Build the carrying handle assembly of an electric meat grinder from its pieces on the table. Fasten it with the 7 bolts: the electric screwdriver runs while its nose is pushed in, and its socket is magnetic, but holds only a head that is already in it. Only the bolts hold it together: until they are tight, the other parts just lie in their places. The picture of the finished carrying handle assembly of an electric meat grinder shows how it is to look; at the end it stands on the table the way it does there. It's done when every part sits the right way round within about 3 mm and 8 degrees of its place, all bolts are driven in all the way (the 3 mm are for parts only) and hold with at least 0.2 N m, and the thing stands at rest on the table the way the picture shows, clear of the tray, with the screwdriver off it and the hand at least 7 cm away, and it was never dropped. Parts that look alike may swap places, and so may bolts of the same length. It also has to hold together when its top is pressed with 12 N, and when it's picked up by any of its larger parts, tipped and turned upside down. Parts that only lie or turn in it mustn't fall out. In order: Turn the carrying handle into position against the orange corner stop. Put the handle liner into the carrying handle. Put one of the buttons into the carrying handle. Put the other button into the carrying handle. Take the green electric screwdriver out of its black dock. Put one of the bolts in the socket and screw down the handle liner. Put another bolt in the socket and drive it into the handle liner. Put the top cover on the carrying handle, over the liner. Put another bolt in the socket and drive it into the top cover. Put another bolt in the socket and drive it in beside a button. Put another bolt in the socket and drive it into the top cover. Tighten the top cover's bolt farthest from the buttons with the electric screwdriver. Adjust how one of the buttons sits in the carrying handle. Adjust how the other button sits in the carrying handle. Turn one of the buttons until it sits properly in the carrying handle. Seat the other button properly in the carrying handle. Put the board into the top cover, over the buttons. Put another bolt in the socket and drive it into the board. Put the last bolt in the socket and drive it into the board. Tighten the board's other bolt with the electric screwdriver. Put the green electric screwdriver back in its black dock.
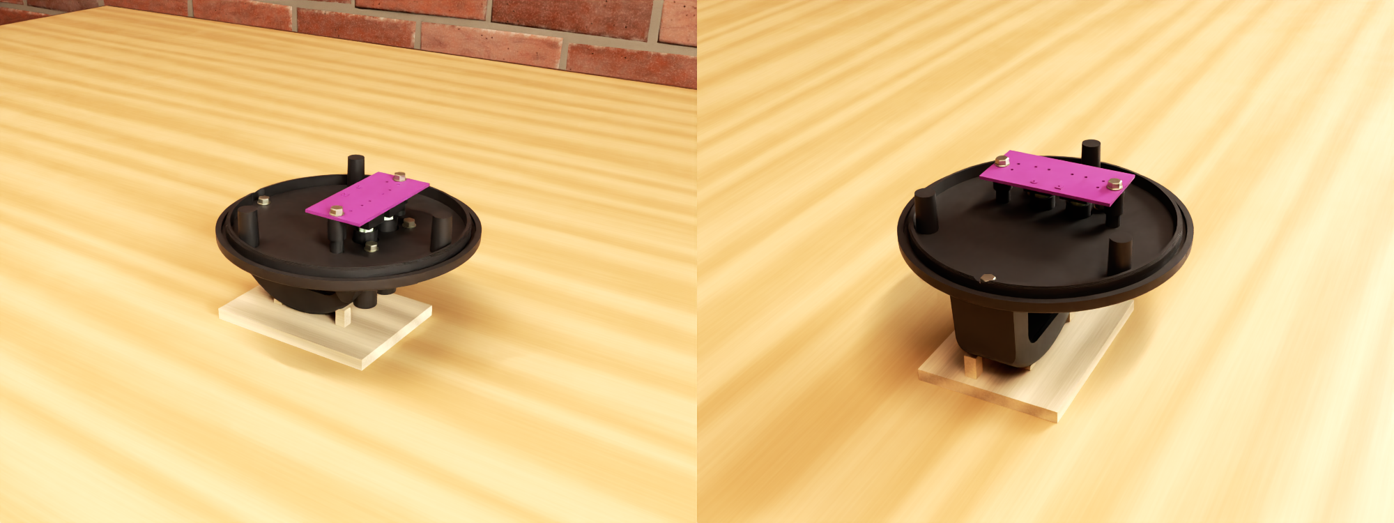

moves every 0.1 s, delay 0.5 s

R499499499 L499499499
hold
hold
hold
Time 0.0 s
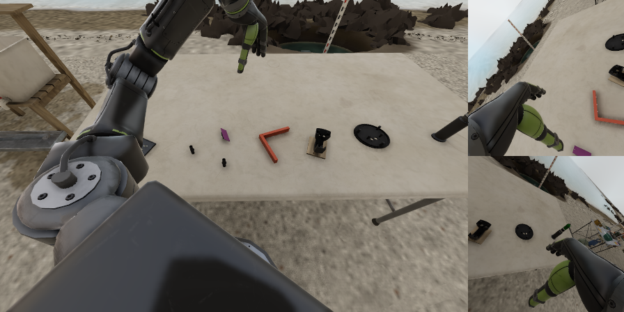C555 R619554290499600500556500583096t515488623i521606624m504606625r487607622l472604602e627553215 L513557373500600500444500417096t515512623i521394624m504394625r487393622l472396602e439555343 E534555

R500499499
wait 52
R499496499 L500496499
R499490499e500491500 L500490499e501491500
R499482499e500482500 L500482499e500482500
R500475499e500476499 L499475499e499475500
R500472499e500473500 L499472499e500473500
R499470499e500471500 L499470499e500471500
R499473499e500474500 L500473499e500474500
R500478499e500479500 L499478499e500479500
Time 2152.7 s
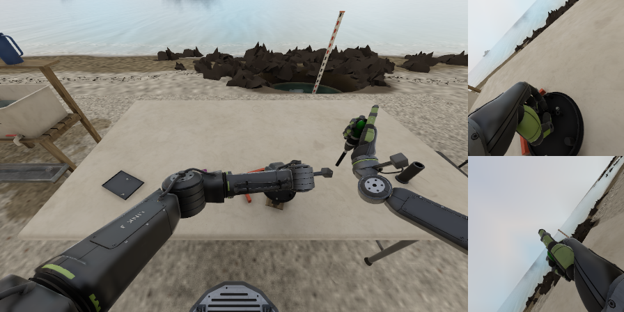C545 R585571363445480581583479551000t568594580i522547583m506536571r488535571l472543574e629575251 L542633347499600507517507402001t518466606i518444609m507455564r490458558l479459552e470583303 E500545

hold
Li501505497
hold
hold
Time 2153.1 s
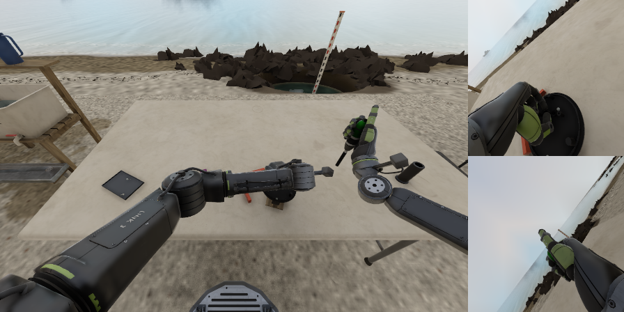C545 R585571363445480581583479551000t568594580i522547583m506536571r488535571l472543574e629575251 L542632347498600507517507402001t518466606i518444609m507455564r490458558l479459552e470582303 E500545

hold
hold
hold
hold
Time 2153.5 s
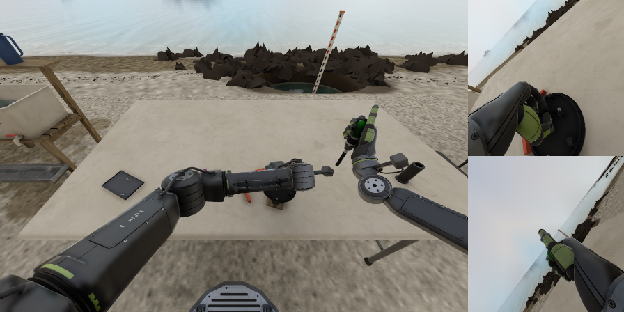C545 R585571363445480581583479551000t568594580i522547583m506536571r488535571l472543574e629575251 L542631347499600507517507402001t518466606i518444609m507455564r490458558l479459552e470582303 E500545

hold
hold
hold
hold
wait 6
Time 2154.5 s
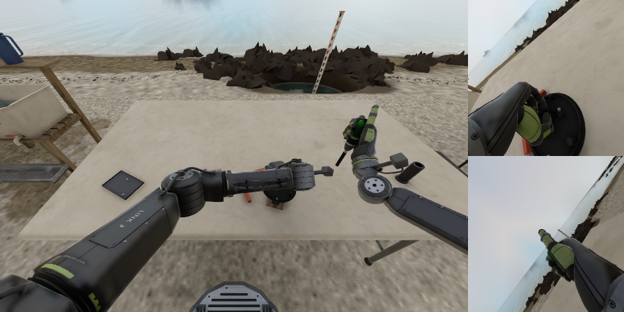C545 R585571363445480581583479551000t568594580i522547583m506536571r488535571l472543574e629575251 L541631347498600507517507402001t518466606i518444608m507455564r490458558l479459552e470582303 E500545

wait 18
Lt500496498
hold
hold
hold
hold
hold
hold
hold
hold
hold
hold
hold
hold
L499499499500501500500
L499499499500502500500
L499499499500503500500
L499498499500503499500
L499498499500503499500e498496502
L499499499500503500500
L500499499501503500500
L499499499500503500500t500497498
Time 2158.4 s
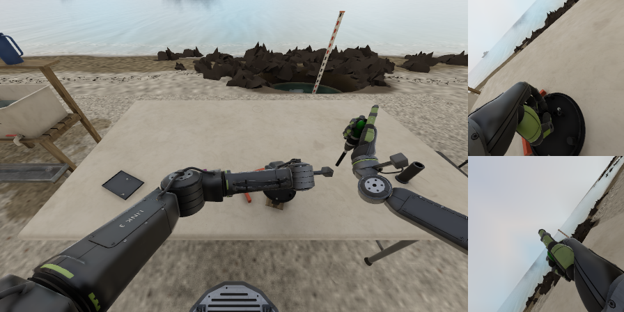C545 R585571363445480581583479551000t568594580i522547583m506536571r488535571l472543574e629575251 L542632347499600506514507401001t517466606i518444608m507455564r490458558l479459552e470582304 E500545

L499499499500503500500
L499499499500503500500
L499499499500503500500
L499499499500503500500
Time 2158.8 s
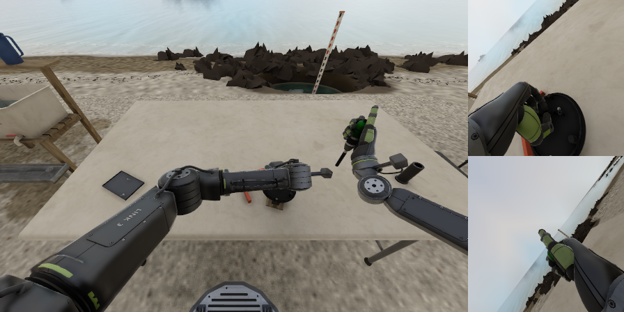C545 R585572363445480581583479551000t568594580i522547583m506536571r488535571l472543574e629575251 L542632347499600507510507401001t517466606i518444608m507455564r490458558l479459552e468582304 E500545

L499499499500503500500
L499498499500503500500
L499498499
hold
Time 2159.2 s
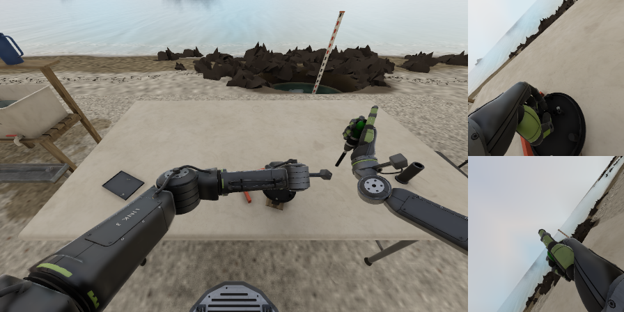C545 R585572363445480581583479551000t568594580i522547583m506536571r488535571l472543574e629575251 L542632347499600507505507400001t517466606i518444608m507455564r490458558l479459552e467582305 E500545

hold
hold
hold
hold
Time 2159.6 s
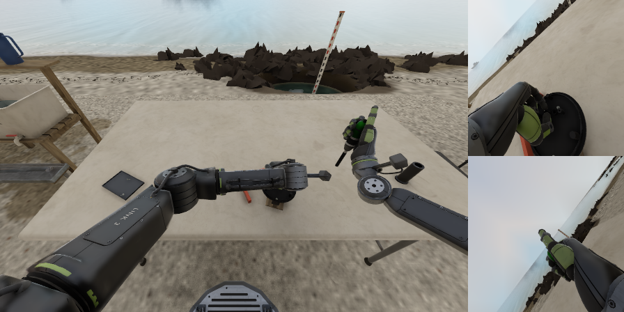C545 R585572363445480581583479551000t568594580i522547583m506536571r488535571l472543574e629575251 L542632347499600507502507400001t517466606i518444608m507455564r490458558l479459552e466582305 E500545

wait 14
Lt499497499
hold
hold
Lt500496498
hold
hold
hold
hold
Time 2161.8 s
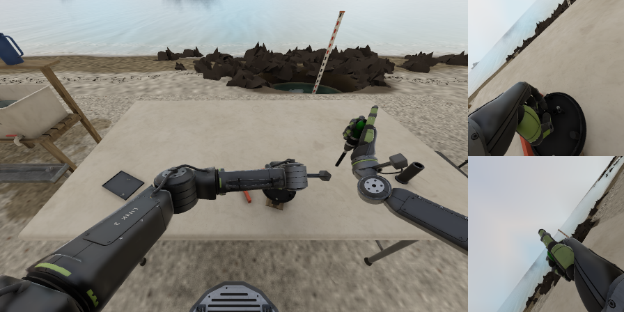C545 R585572363445480581583479551000t568594580i522547583m506536571r488535571l472543574e629575251 L542632347499600507502507400001t517466606i519444608m507455564r490458558l479459552e466582305 E500545

hold
hold
hold
hold
hold
Lt501497498
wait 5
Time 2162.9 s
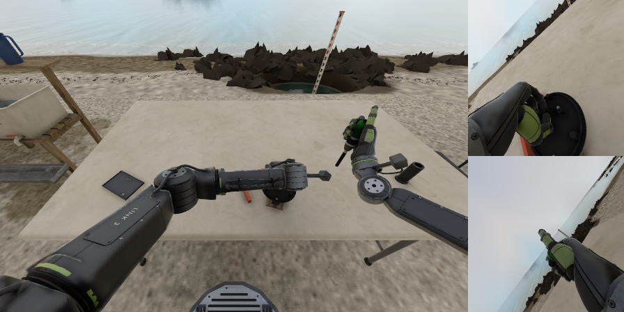C545 R585572363445480581583479551000t568594580i522547583m506536571r488535571l472543574e629575251 L542632347499600507502507400001t517466606i519444608m507455564r490458558l479459552e466582305 E500545

hold
hold
hold
hold
L499499498
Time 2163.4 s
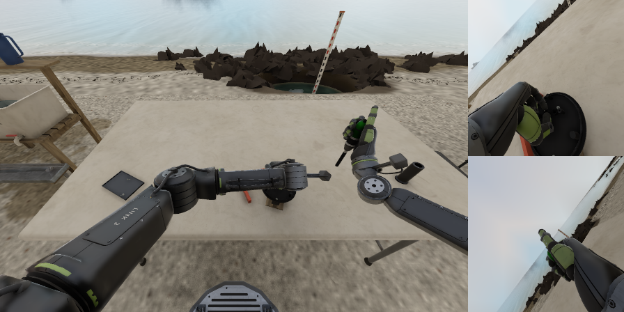C545 R585572363445480581583479551000t568594580i522547583m506536571r488535571l472543574e629575251 L542632347499600507502507400001t517466606i519444608m507455564r490458558l479459552e466582305 E500545

L499499497
L499499497t500496498
L500499497
hold
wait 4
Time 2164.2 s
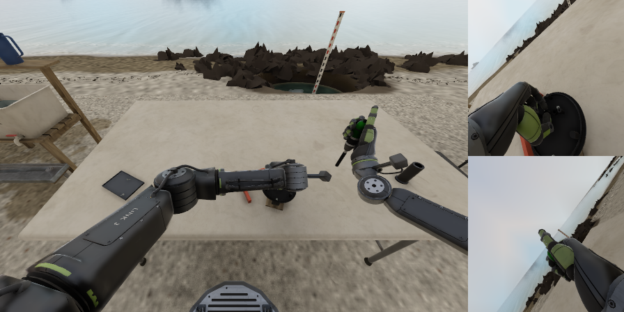C545 R585572363445480581583479551000t568594580i522547583m506536571r488535571l472543574e629575251 L542632346499600507502507400001t517466606i519444608m507455564r490458558l479459552e466582305 E500545

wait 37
L499498499
hold
L499498500
hold
L498498501
hold
hold
L499499500
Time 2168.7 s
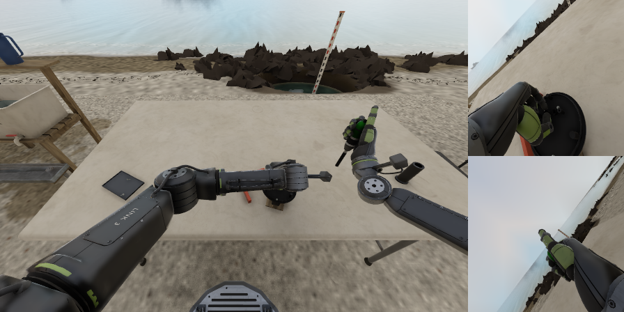C545 R585572363445480581583479551000t568594580i522547583m506536571r488535571l472543574e629575251 L542632346499600507502507400001t517466606i519444608m507455564r490458558l479459552e466582305 E500545

hold
hold
hold
hold
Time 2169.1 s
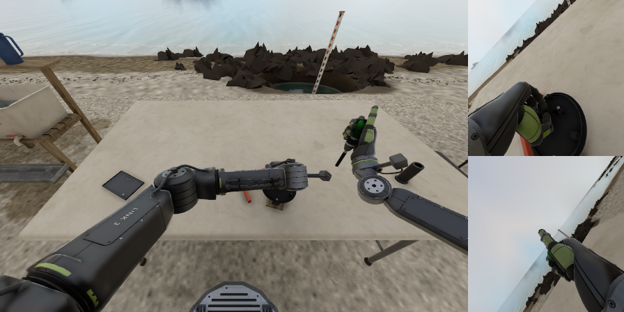C545 R585572363445480581583479551000t568594580i522547583m506536571r488535571l472543574e629575251 L542632347499600507502507400001t517466606i518444608m507455564r490458558l479459552e466582305 E500545

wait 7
Lt501497499
hold
hold
Lt500496498
hold
hold
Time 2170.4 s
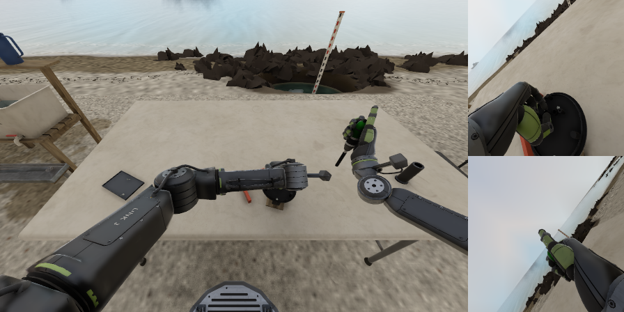C545 R585572363445480581583479551000t568594580i522547583m506536571r488535571l472543574e628575251 L542632347499600507502507400001t517466606i518444608m507455564r490458558l479459552e466582305 E500545

hold
hold
hold
hold
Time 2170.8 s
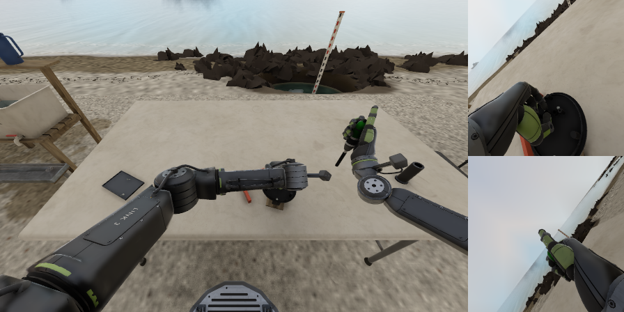C545 R585572363445480581583479551000t568594580i522547583m506536571r488535571l472543574e629575251 L542632347499600507502507400001t518466606i519444608m507455564r490458558l479459552e466582305 E500545

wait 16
L499499499500501499500
L499499499500502499500
L499499499500503500500
L499498499500503500500
L499498499501503500500
L499498499501503500500
L499498498500503500500
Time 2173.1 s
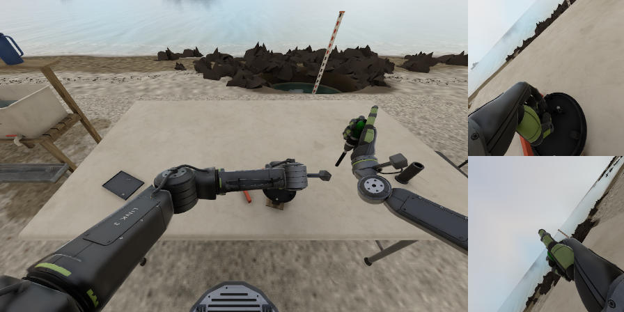C545 R585572363445480581583479551000t568594580i522547583m506536571r488535571l472543574e629575251 L542632347500600507501507400001t517466606i519444608m507455564r490458558l479459552e465582305 E500545

hold
L499499499500502500500
hold
hold
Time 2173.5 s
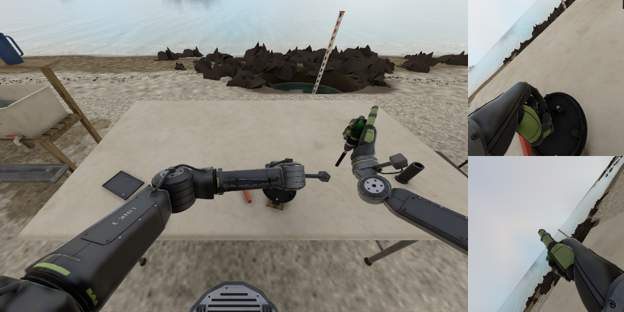C545 R585572363445480581583479551000t568594580i522547583m506536571r488535571l472543574e629575251 L542632347500600507496507400001t517466606i519444608m507455564r490458558l479459552e464582306 E500545

hold
hold
hold
hold
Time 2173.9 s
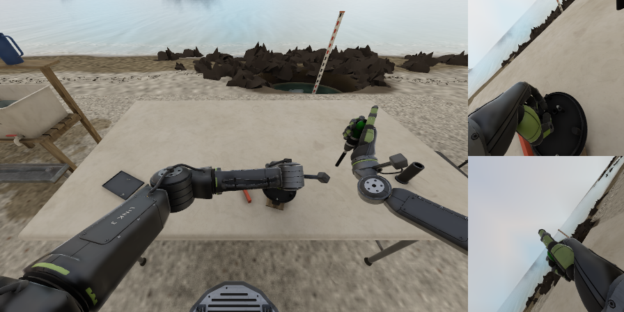C545 R585572363445480581583479551000t568594580i522547583m506536571r488535571l472543574e629575251 L542632347500600507493507400001t517466607i519444608m507455564r490458558l479459552e463582306 E500545

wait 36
L499499498
hold
L499498497
Li501504498
hold
hold
hold
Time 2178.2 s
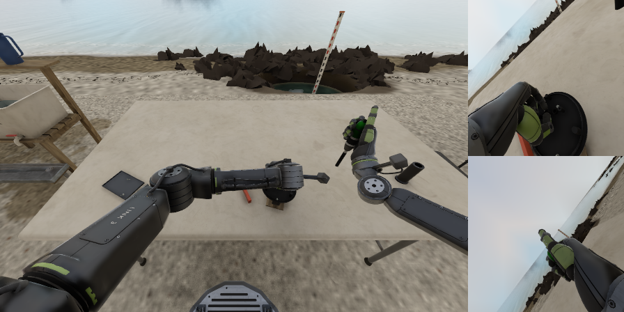C545 R585572363445480581583479551000t568594580i522547583m506536571r488535571l472543574e629575251 L542632347500600507493507400001t517466607i519444608m507455564r490458558l479459552e463582306 E500545

hold
hold
hold
hold
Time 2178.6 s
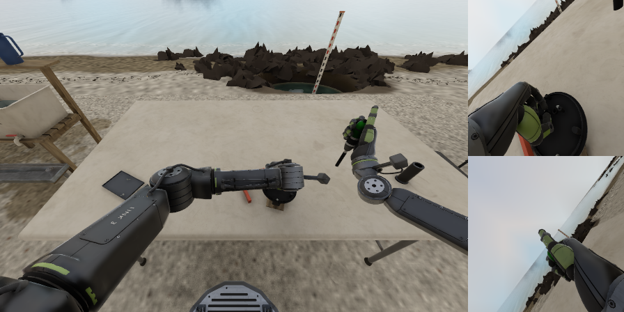C545 R585572363445480581583479551000t568594580i522547583m506536571r488535571l472543574e629575251 L542632346500600507493507400001t517466607i519444608m507455564r490458558l479459552e463582306 E500545

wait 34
L499499500
hold
L499499500
L499499501
hold
Lt501496498
hold
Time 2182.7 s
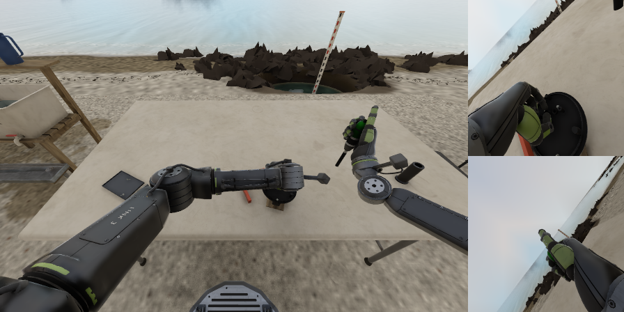C545 R585572363445480581583479551000t568594580i522547583m506536571r488535571l472543574e629575251 L542632346500600507493507400001t517466606i519444608m507455564r490458558l479459552e463582306 E500545

hold
hold
hold
hold
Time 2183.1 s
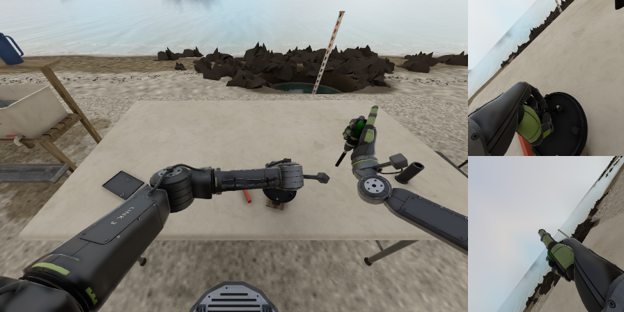C545 R585572363445480581583479551000t568594580i522547583m506536571r488535571l472543574e629575251 L542632347500600507493507400001t517466606i519444609m507455564r490458558l479459552e463582306 E500545

hold
hold
hold
hold
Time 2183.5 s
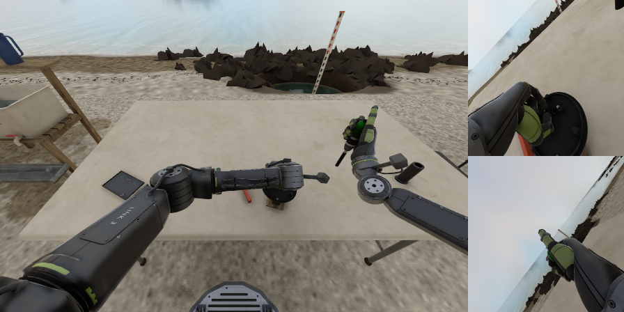C545 R585572363445480581583479551000t568594580i522547583m506536571r488535571l472543574e629575251 L542632347500600507493507400001t518466606i519444609m507455564r490458558l479459552e463582306 E500545

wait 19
Lt500496498
hold
hold
hold
hold
hold
hold
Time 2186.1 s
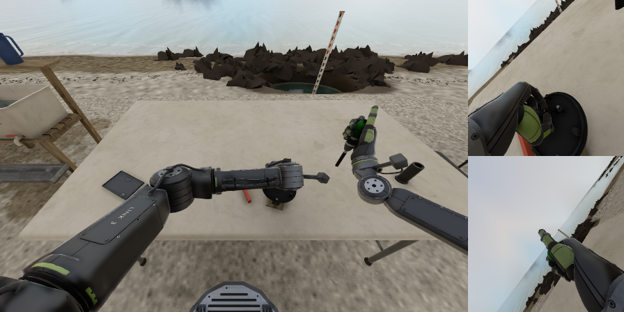C545 R585572363445480581583479551000t568594580i522547583m506536571r488535571l472543574e629575251 L542632347500600507493507400001t518466606i519444609m507455564r490458558l479459552e463582306 E500545

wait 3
L499499499500501500500
L499499499500502500500
L498499499500502500500
L498499499500503499500
L499499499500503499500
L499499499500502500500
L499499499500503500500
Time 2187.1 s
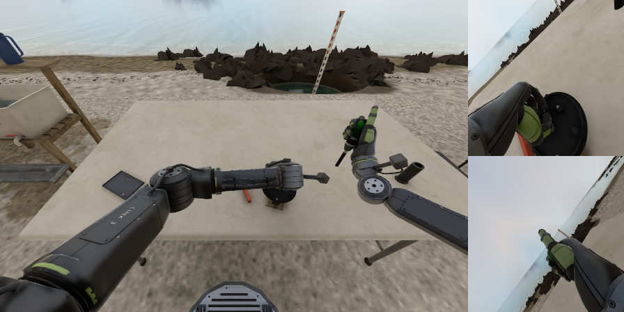C545 R585572363445480581583479551000t568594580i522547583m506536571r488535571l472543574e629575251 L542632347500600507491507401001t518466606i519444609m507455564r490458558l479459552e463582306 E500545

L499498499
hold
hold
hold
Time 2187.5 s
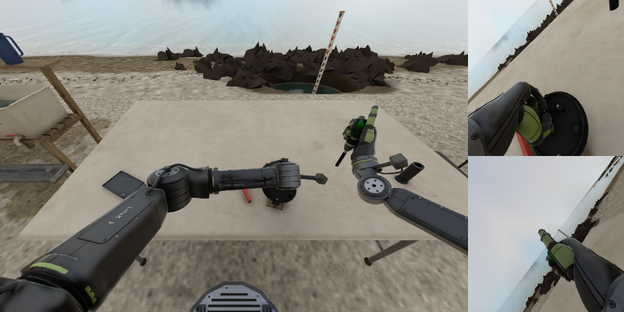C545 R585572363445480581583478551000t568594580i522547583m506536571r488535571l472543574e629575251 L542632347501600506488507401001t518466606i519444609m507455564r490458558l479459552e461582306 E500545

hold
hold
hold
hold
